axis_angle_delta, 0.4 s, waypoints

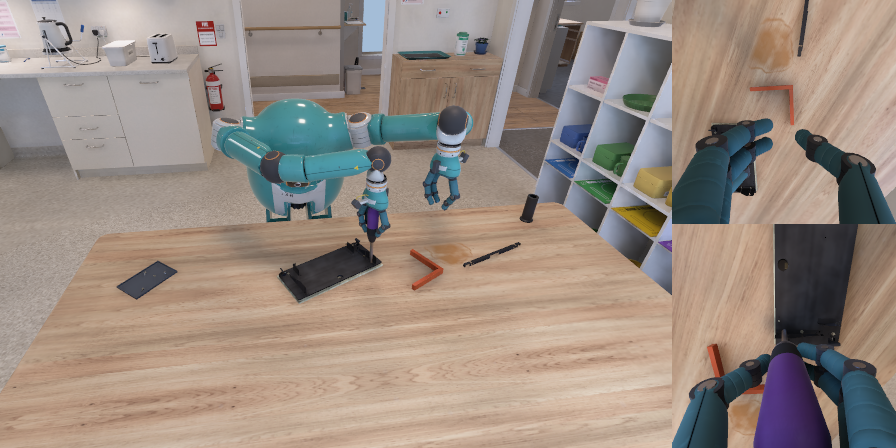R 460 208 901, 0 0 -100, -87 -50 1, 24, tips 0 -20 143, 12 22 145, -12 20 145. L 520 379 1023, 0 0 -100, 91 41 0, 24, tips 0 21 145, 12 -20 147, -12 -20 147. Base. Camera 1442 -44 1586, -83 12 -55, 14 99 0

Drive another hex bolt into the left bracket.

right position: 0.1 -0.1 -0.3; rotation: -0.91 0.38 -0.14 0.3; gripper: 0.9; thumb: 0.0 2.8 -1.3; index: 0.0 -2.3 -0.8; middle: 0.0 -2.1 -0.8
left position: 0.1 0.0 -0.1; rotation: -0.36 0.93 0.00 0.1; gripper: 2.4; thumb: 0.0 0.1 0.0; index: 0.0 0.0 0.0; middle: 0.0 -0.1 0.0
base: 0.0 0.0 0.0
